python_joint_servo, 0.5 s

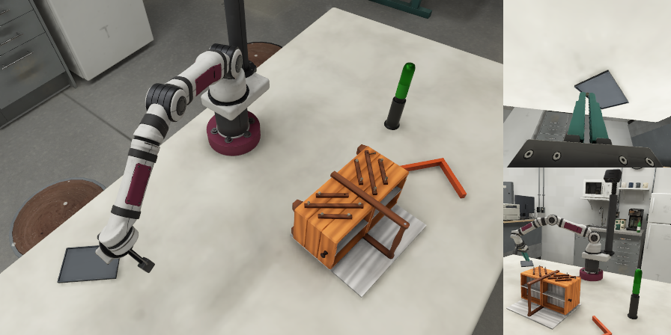R joints 70 65 56 -56 86 95, 58 -511 61, -51 -2 -86, 5 -100 -1, 6. Camera 645 -603 921, -44 45 -78, 77 64 -6
arm.servo_j([1.224, 1.137, 0.980, -0.970, 1.494, 1.664])
arm.gripper.move(0.006)

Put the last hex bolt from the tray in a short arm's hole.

arm.servo_j([1.099, 0.992, 1.020, -0.776, 1.540, 1.449])
arm.gripper.move(0.003)
